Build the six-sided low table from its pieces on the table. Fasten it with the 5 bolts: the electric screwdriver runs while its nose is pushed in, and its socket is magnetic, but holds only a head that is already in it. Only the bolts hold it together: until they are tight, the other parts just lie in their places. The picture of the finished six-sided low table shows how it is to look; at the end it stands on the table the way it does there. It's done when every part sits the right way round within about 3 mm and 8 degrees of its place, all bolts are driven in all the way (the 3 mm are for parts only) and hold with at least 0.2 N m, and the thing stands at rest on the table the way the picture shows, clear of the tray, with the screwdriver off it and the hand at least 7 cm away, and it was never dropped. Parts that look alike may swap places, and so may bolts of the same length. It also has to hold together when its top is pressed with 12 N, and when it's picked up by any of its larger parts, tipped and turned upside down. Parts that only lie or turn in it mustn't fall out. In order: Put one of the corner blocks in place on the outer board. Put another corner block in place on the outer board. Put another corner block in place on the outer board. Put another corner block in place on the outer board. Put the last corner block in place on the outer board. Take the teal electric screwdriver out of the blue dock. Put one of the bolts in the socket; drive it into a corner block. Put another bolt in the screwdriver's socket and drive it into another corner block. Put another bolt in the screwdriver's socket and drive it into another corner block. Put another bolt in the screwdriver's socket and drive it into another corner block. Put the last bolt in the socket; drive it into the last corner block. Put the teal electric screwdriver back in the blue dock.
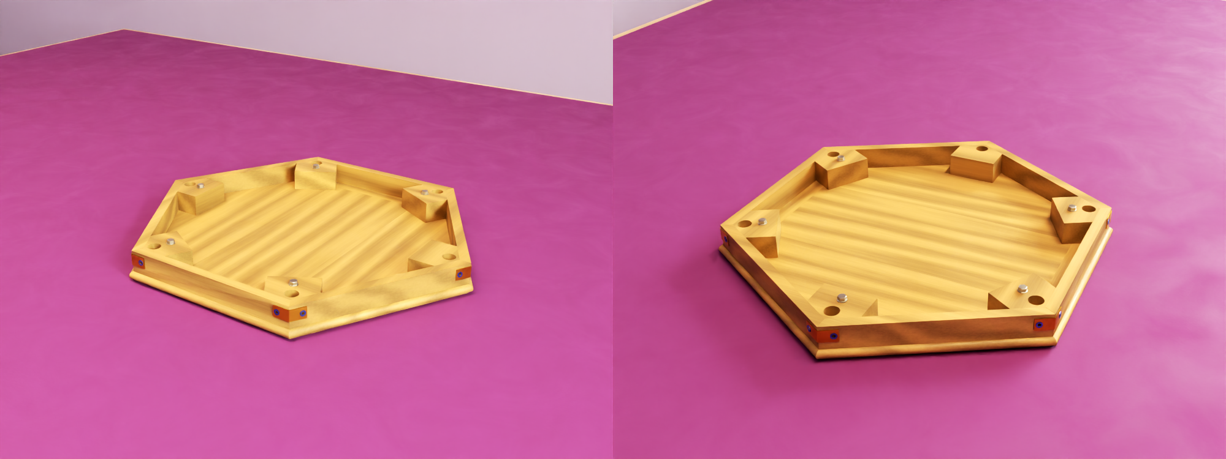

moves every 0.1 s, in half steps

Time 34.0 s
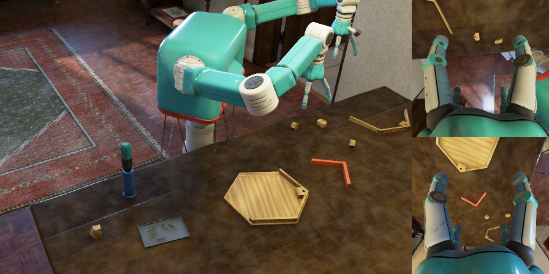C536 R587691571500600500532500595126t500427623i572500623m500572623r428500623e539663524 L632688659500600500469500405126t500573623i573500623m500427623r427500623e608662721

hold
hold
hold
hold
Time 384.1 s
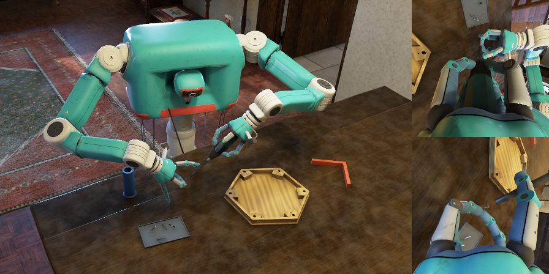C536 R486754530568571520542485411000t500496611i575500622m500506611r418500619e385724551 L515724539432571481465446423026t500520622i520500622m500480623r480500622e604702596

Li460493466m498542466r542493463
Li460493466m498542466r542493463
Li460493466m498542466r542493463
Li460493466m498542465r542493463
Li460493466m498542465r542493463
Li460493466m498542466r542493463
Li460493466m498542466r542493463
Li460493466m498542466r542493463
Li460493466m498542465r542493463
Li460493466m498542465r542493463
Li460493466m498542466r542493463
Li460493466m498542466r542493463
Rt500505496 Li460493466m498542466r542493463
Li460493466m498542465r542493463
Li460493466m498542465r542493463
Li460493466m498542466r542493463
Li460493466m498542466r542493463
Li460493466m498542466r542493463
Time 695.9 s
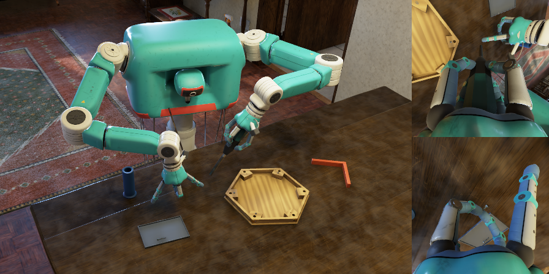C536 R480765530520598505536497407000t500495610i585500617m500506611r414500617e403704537 L524723544450586490447460425026t500520621i520500622m500480622r480500622e606677595

R415452504514482425500m500492494r503500502 L442504470493480546500i460496467r541496465
R421462506515484427500t500505496r501500500 L456500479494486536500i460496467r541496465
R436470504512486439500 L476496489498492522500i460496467r541496465
R451476502507490454500i503500498r501500500 Li460496467r541496465
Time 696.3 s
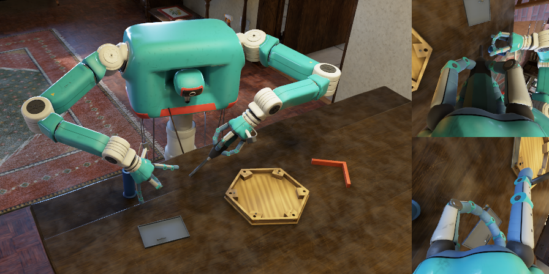C536 R465757531562576518543486411000t500495611i581500620m500506611r417500618e369705552 L515723540433573482464448422026t500520621i520500622m500480622r480500622e606687596

R471486500504496472500r504500502 L500494500i460496467r541496465
R489494501r506500503 Li460496467r541496465
Li460496467r541496465
Rr504500502 Li460496467r541496465
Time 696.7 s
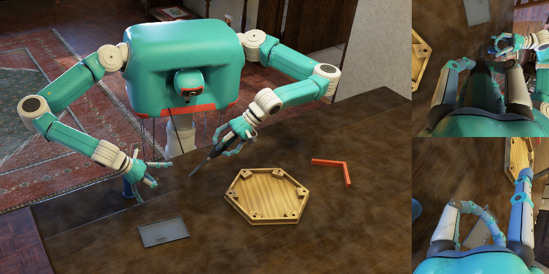C536 R463756531568571519542483411000t500495611i581500620m500506611r422500621e364706557 L516723539433573482464448422026t500520621i520500622m500480622r480500622e606688596

Rr503500501 Li460496467r541496465
Li460496467r541496465
Rr502500501 Li460496467r541496465
Li460496467r541496465
Li460496467r541496465
Li460496467r541496465
Li460496467r541496465
Li460496467r541496465
Li460496467r541496465
Li460496467r541496465
Li460496467r541496465
Li460496467r541496465
Li460496467r541496465
Li460496467r541496465
Li460496467r541496465
Li460496467r541496465
Li460496467r541496465
Li460496467r541496465
Li460496467r541496465
Li460496467r541496465
Li460496467r541496465
Li460496467r541496465
Li460496467r541496465
Li460496467r541496465
Li460496467r541496465
Li460496467r541496465
Li460496467r541496465
Li460496467r541496465
Li460496467r541496465
Li460496467r541496465
Li460496467r541496465
Li460496467r541496465
Li460496467r541496465
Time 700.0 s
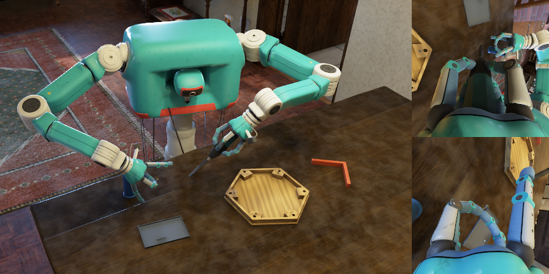C536 R463756531568571519542483411000t500495611i582500619m500506611r425500622e364706556 L516723539434573482464448422026t500520621i520500622m500480622r480500622e606688596

Li460496467r541496465
Li460496467r541496465
Li460496467r541496465
Li460496467r541496465
Li460496467r541496465
Li460496467r541496465
Li460496467r541496465
Li460496467r541496465
Li460496467r541496465
Li460496467r541496465
Li460496467r541496465
Li460496467r541496465
Li460496467r541496465
Li460496467r541496465
Li460496467r541496465
Li460496467r541496465
Li460496467r541496465
Li460496467r541496465
Li460496467r541496465
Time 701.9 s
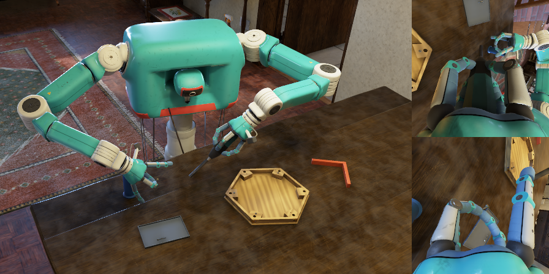C536 R463756531568571519542483411000t500495611i583500619m500506611r425500622e364706556 L516723539434573482464448422026t500520621i520500622m500480622r480500622e606688596

R512494503 Li460496467r541496465
R538492507 Li460496467r541496465
R562492508 Li460496467r541496465
R575492507 Li460496467r541496465
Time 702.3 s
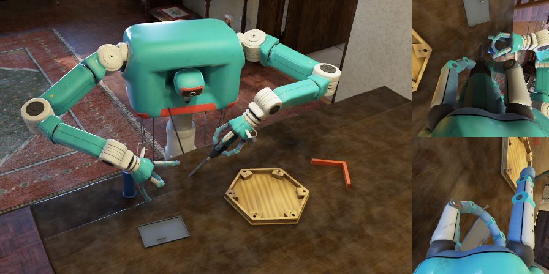C536 R470755532568571519542483411000t500495611i583500619m500506611r425500622e369708553 L516723539434573482464448422026t500520621i520500622m500480622r480500622e606688596

R571494506501498502500 Li460496467r541496465
R560494503 Li460496467r541496465
R547492497500500500500 Li460496467r541496465
R534492491 Li460496467r541496465
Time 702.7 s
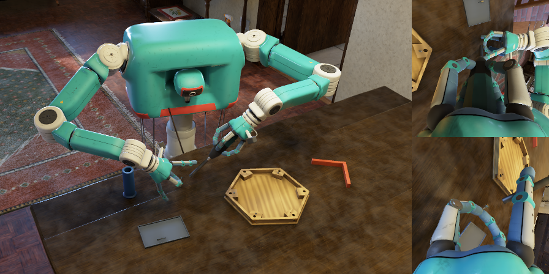C536 R484755532567571520543485411000t500495611i583500619m500506611r425500622e380711547 L516723539434573482464448422026t500520621i520500622m500480622r480500622e606688596

R521494492 Li460496467r541496465
R509494496 Li460496467r541496465
R502496501 Li460496467r541496465
Li460496467r541496465
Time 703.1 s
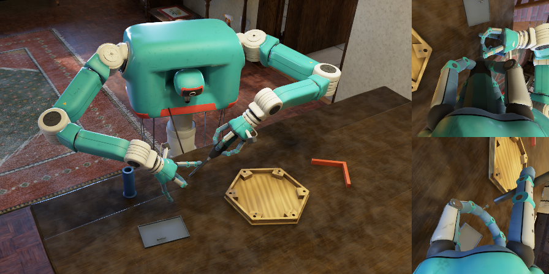C536 R487754530568571520543484411000t500495611i583500619m500506611r425500622e383711545 L516723539434573482464448422026t500520621i520500622m500480622r480500622e606688596

Li460496467r541496465
Li460496467r541496465
Li460496467r541496465
Li460496467r541496465
Li460496467r541496465
Li460496467r541496465
Li460496467r541496465
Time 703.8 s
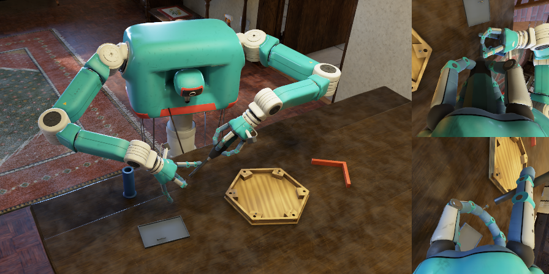C536 R487755530568571520543484411000t500495611i583500619m500506611r425500622e383711545 L516723539434573482464448422026t500520621i520500622m500480622r480500622e606688596

Li460496467r541496465
Li460496467r541496465
Li460496467r541496465
Li460496467r541496465
Li460496467r541496465
Li460496467r541496465
Li460496467r541496465
Li460496467r541496465
Li460496467r541496465
Li460496467r541496465
Li460496467r541496465
Li460496467r541496465
Li460496467r541496465
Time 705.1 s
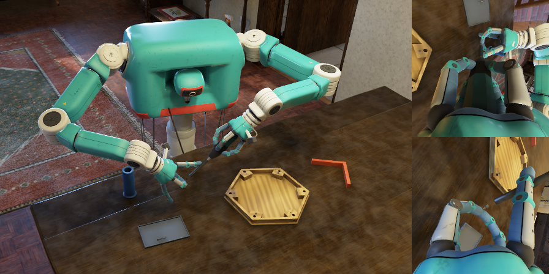C536 R487755530568571520543484411000t500495611i583500619m500506611r425500622e383711546 L516723539434573482464448422026t500520621i520500622m500480622r480500622e606688596

Li460496467r541496465
Li460496467r541496465
Li460496467r541496465
Li460496467r541496465
Li460496467r541496465
Li460496467r541496465
Li460496467r541496465
Li460496467r541496465
Li460496467r541496465
Li460496467r541496465
Li460496467r541496465
Li460496467r541496465
Li460496467r541496465
Li460496467r541496465
Li460496467r541496465
Li460496467r541496465
Li460496467r541496465
Li460496467r541496465
Li460496467r541496465
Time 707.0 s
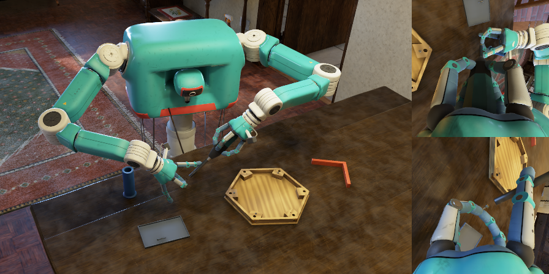C536 R487755530568571520543484411000t500495611i583500619m500506611r425500622e383711546 L516723539434573482464448422026t500520621i520500622m500480622r480500622e606688596

Li460496466r541496465
Li460496466r541496465
Li460496467r541496465
Li460496467r541496465
Li460496467r541496465
Li460496466r541496465
Li460496466r541496465
Li460496467r541496465
Li460496467r541496465
Li460496467r541496465
Li460496466r541496465
Li460496466r541496465
Li460496467r541496465
Li460496467r541496465
Li460496467r541496465
Li460496466r541496465
Li460496466r541496465
Li460496467r541496465
Li460496467r541496465
Li460496467r541496465
Li460496466r541496465
Li460496466r541496465
Li460496466r541496465
Li460496467r541496465
Li460496467r541496465
Li460496467r541496465
Li460496466r541496465
Li460496466r541496465
Li460496466r541496465
Li460496467r541496465
Rm500492493 Li460496467r541496465
Li460496467r541496465
Li460496466r541496465
Rt500504497 Li460496466r541496465
Li460496466r541496465
Li460496467r541496465
Li460496467r541496465
Li460496466r541496465
Li460496466r541496465
Li460496466r541496465
Li460496467r541496465
Li460496467r541496465
Li460496466r541496465
Li460496466r541496465
Li460496466r541496465
Li460496467r541496465
Li460496467r541496465
Li460496466r541496465
Li460496466r541496465
Li460496466r541496465
Li460496467r541496465
Li460496467r541496465
Li460496466r541496465
Li460496466r541496465
Li460496466r541496465
Li460496467r541496465
Li460496467r541496465
Li460496466r541496465
Li460496466r541496465
Li460496466r541496465
Li460496467r541496465
Li460496467r541496465
Li460496466r541496465
Li460496466r541496465
Li460496466r541496465
Li460496467r541496465
Li460496467r541496465
Li460496466r541496465
Li460496466r541496465
Li460496466r541496465
Li460496467r541496465
Li460496467r541496465
Li460496466r541496465
Li460496466r541496465
Li460496466r541496465
Li460496466r541496465
L498496501i460496467r541496465
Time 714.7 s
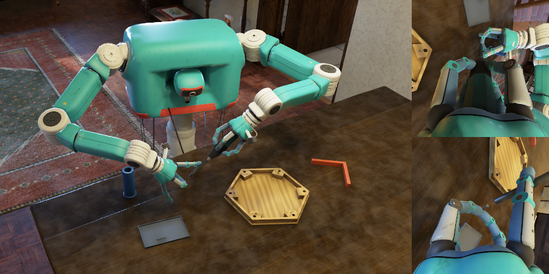C536 R487755530568571520543484411000t500495611i583500619m500506611r425500622e383711546 L516723539434573482464448422026t500520621i520500622m500480622r480500622e606688596

L492498498i460496467r541496465
L490502497i460496466r541496465
R499494502 L490502497i460496466r541496465
L492502500i460496466r541496465
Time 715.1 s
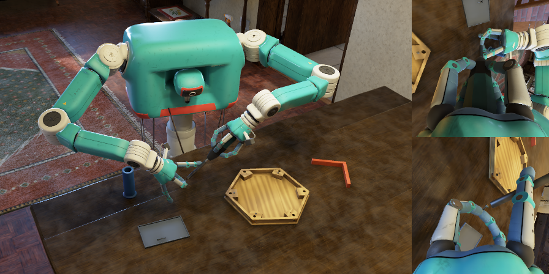C536 R487754530568571520543484411000t500495611i583500619m500506611r425500622e383711545 L514725538434573482464448422026t500520621i520500622m500480622r480500622e605688595

L494500500i460496467r541496465
L496498501492506498500i460496467r541496465
L497498503479522494500i460496466r541496465
L498498506467534490500i460496466r541496465
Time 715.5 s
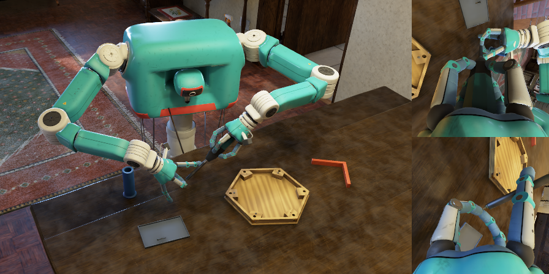C536 R487754530568571520543484411000t500495611i583500619m500506611r425500622e383711545 L513725538434573482457443429026t500520621i520500622m500480622r480500622e604689594

L498496506460542488500i460496466r541496465
L499496504456546487500i460496466r541496465e502502501
L499496504454548487500i460496466r541496465
L498496506452552486500i460496466r541496465
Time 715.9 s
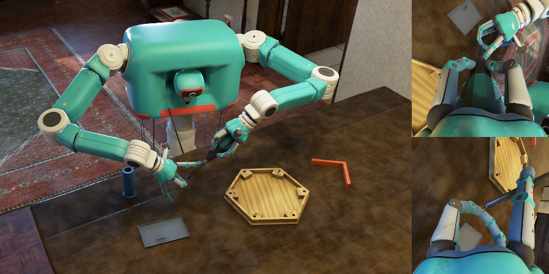C536 R487755530568571520543484411000t500495611i583500619m500506611r425500622e383712545 L513725539434573481434432469026t500520621i520500622m500480622r480500622e605690594

L497496503452552486500i460496466r541496465
L495496503452552486500i460496466r541496465
L495498503454548487500i460496466r541496465
L497496503471530493500i460496467r541496465
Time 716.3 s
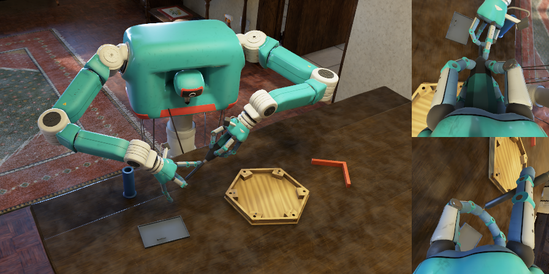C536 R487754530568571520543484411000t500495611i583500619m500506611r425500622e383711545 L513726539434573480425438521026t500520621i519500622m500480622r480500622e604692594

L499494502507492504500i460496467r541496465
L501494498538460511500i460496467r541496465
L501496498552446515500i460496467r541496465
L500496500556442516500i460496466r541496465
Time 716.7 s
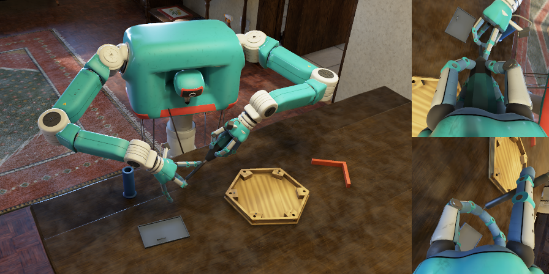C536 R487754530568571520543484411000t500495611i583500619m500506611r425500622e383711545 L513726539434573481427432492026t500520621i520500622m500480622r480500622e604691594

L500496500556442516500i460496466r541496465e500486500
L500496500554442516500i460496466r541496465
L499496502550444515500i460496466r541496465
L499498502535462510500i460496466r541496465
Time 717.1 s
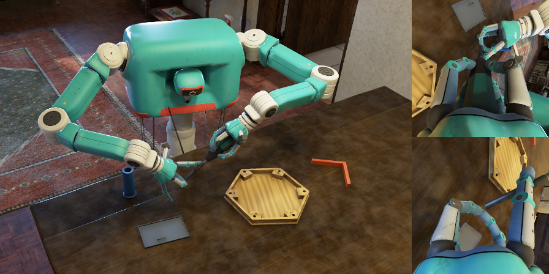C536 R487754530568571520543484411000t500495611i583500619m500506611r425500622e383711546 L513726538434573482451439437026t500520621i520500622m500480622r480500622e604689594

L500494500498502499500i460496466r541496465
L499494502469532491500i460496466r541496465
L499494504458544488500i460496466r541496465
Rt500505496 L497496503469532491500i460496466r541496465
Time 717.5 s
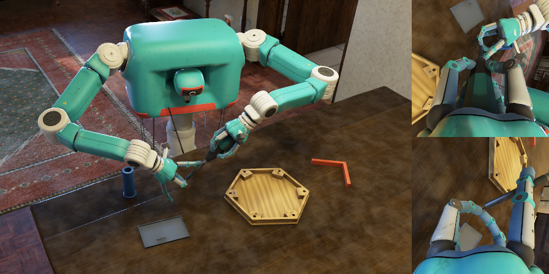C536 R487754530568571520543484411000t500495611i583500619m500506611r425500622e383711546 L513726538434573481440434455026t500520621i520500622m500480622r480500622e604690594

L498496501502498501500i460496466r541496465
Rm500492494 L499494504523476507500i460496466r541496465
L499494504517482505500i460496466r541496465
Li460496466r541496465
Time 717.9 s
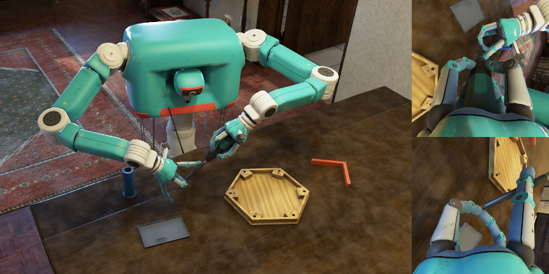C536 R487754530568571520543484411000t500495611i583500619m500506611r425500622e383711546 L512726539434573482444436447026t500520621i520500622m500480622r480500622e604689594

Li460496466r541496465
Li460496466r541496465
R499496502 Li460496466r541496465
Li460496466r541496465
Li460496466r541496465
Li460496467r541496465
Li460496467r541496465
Li460496467r541496465
Li460496466r541496465
Li460496466r541496465
Li460496467r541496465
Li460496467r541496465
Li460496467r541496465
Li460496466r541496465
Li460496466r541496465
Li460496467r541496465
Li460496467r541496465
Li460496467r541496465
Li460496467r541496465
Li460496467r541496465
Li460496467r541496465
Li460496467r541496465
Li460496467r541496465
Li460496467r541496465
Li460496467r541496465
Li460496467r541496465
Li460496467r541496465
Li460496467r541496465
Li460496467m501542464r541496465
Li460496467m501542464r541496465
Li460496467m501542464r541496465
Li460496467m501542464r541496465
Li460496467m501542464r541496465
Li460496467m501542464r541496465
Li460496467m501542464r541496465
Li460496467m501542464r541496465
Li460496467m501542464r541496465
Li460496467m501542464r541496465
Li460496467m501542464r541496465
Li460496467m501542464r541496465
Li460496467m501542464r541496465
Li460496467m501542464r541496465
Li460496467m501542464r541496465
Li460496467m501542464r541496465
Li460496467m501542464r541496465
Li460496467m501542464r541496465
Li460496467m501542464r541496465
Li460496467m501542464r541496465
Li460496467m501542464r541496465
Rt500505495 Li460496467m501542464r541496465
Li460496467m501542464r541496465
Li460496467m501542464r541496465
Rm500493495 Li460496467m501542464r541496465
